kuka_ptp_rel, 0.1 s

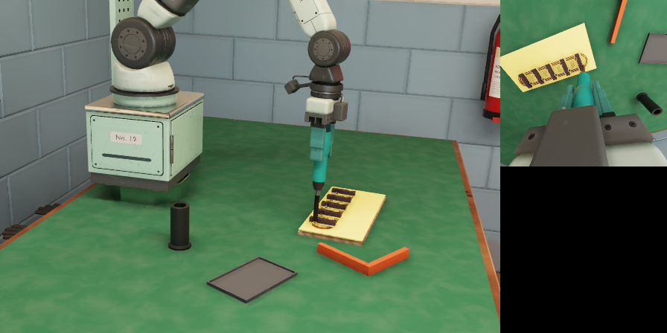R joints 4 35 -6 113 5 32 2, 436 -103 179, 0 -2 -100, -26 -97 2, 34. Camera 577 -1385 552, -21 93 -31, 97 24 4

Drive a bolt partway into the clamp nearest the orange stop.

PTP_REL {A1 0.01, A2 0.11, A3 0.02, A4 0.00, A5 0.01, A6 -0.11, A7 -0.01}
GRIP(0.3)
